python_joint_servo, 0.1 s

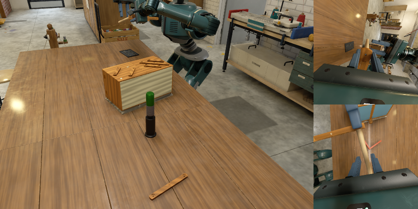R joints 123 26 -87 88 -61 82 -20, 453 -9 1096, 18 39 -90, 98 -7 17, 30. L joints 109 53 -87 95 -27 60 28, 458 86 1103, 0 -92 -40, -17 -40 90, 31. Torso joints 253. Base. Camera 1155 1253 1373, -51 -68 -53, -80 60 0
right.servo_j([2.149, 0.450, -1.523, 1.535, -1.062, 1.430, -0.358])
right.gripper.move(0.030)
left.servo_j([1.910, 0.924, -1.526, 1.663, -0.479, 1.046, 0.495])
left.gripper.move(0.031)
torso.move(0.253)
base.move(0.000, 0.000, 0.000)

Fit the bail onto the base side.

right.servo_j([2.182, 0.477, -1.495, 1.510, -1.030, 1.493, -0.378])
left.servo_j([1.872, 0.949, -1.528, 1.672, -0.484, 1.047, 0.456])
left.gripper.move(0.001)
